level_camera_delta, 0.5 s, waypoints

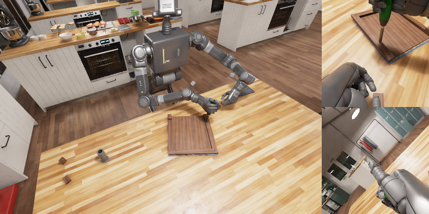R 318 648 685, 100 2 -6, -6 -2 -100, 0, tips 65 95 80, 22 45 75, 5 43 74, -12 41 74, -29 47 77. L 382 770 839, -48 78 41, 29 -30 91, 2, tips 17 -34 106, 18 -60 108, 6 -43 74, -10 -40 65, -21 -39 59. Base. Camera 850, -5 69 72, 100 7 0

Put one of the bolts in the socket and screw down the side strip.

R499504499501500500500t497501500i501501498m500502498r500501499l500499499 L580510570470532490501t500500500i500500500m499499501r500500501l500500501 B500499500
